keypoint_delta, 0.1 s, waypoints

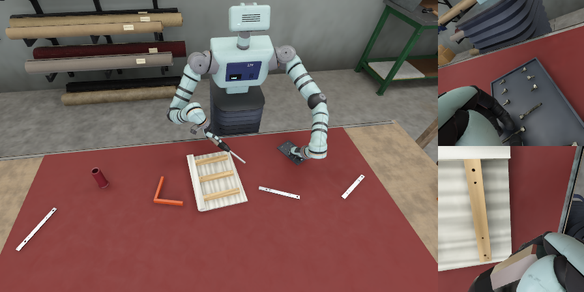R 12 866 792, 80 42 -43, -18 85 49, 25, tips 12 20 104, 17 59 105, 3 55 105. L 416 977 785, 18 98 12, 78 -7 -63, 2, tips 14 -29 91, 15 -50 92, 5 -36 62. Base. Camera 981, 1 75 66, 100 -1 0

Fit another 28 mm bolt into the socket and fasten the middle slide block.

R500499501497512506502487492t501522493i499481493m501495499 L500506501496500502503499496t500500500i500500500m500500499 B500501500
